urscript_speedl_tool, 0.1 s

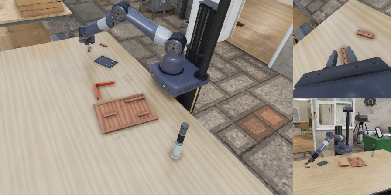R -380 820 1472, -7 71 70, 100 0 10, 33. Base. Camera 1641, 6 68 73, 100 -8 0

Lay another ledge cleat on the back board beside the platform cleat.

speedl(in_tool([-0.028, -0.009, 0.014, 0.00, 0.00, 0.00]), a=5)
rq_move(179)
set_base([0.000, 0.000, 0.00])
